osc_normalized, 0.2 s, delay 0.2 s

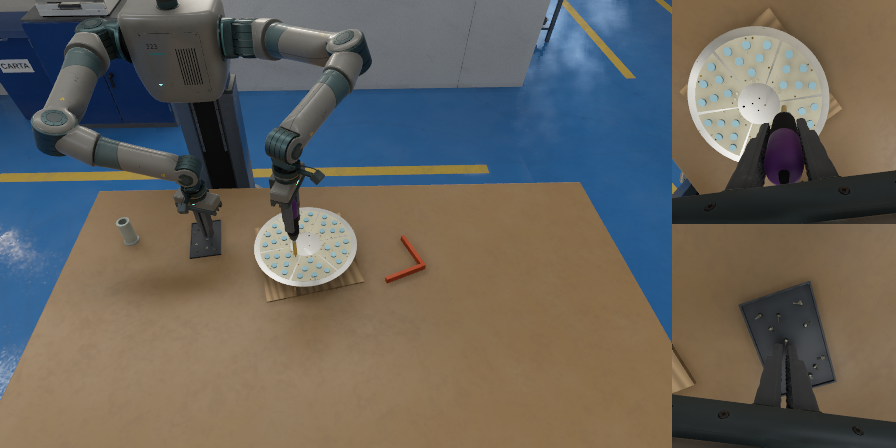R 532 91 26, 0 0 -100, -32 -95 0, 6. L 660 375 202, 0 0 -100, 95 -31 0, 35. Base. Camera 1496 467 1109, -67 2 -74, 3 100 0

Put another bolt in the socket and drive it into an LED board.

[0.000, -0.003, -0.028, -0.002, 0.002, 0.028, 0.87, 0.009, -0.005, -0.009, 0.000, 0.000, 0.000, 1.00, 0.000, 0.000, 0.000]
